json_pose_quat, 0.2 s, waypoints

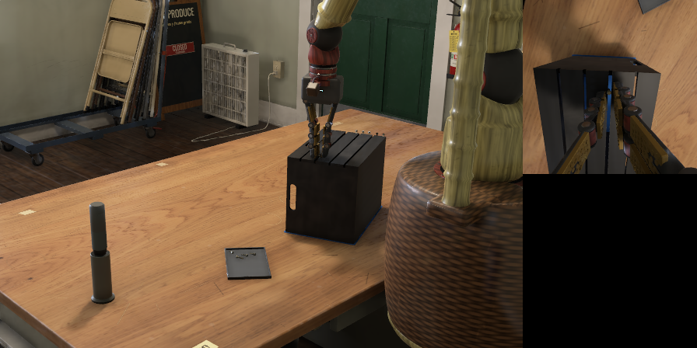R 488 -44 219, 0 0 -100, 88 47 0, 11. Base. Camera -644 1264 778, 67 -66 -34, -70 -72 1
{"arm": {"position": [0.488, -0.044, 0.219], "rotation": [0.001, 0.515, 0.857, -0.002], "gripper": 0.011}, "base": [0.000, 0.000, 0.000]}

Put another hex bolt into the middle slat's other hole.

{"arm": {"position": [0.488, -0.043, 0.217], "gripper": 0.000}}
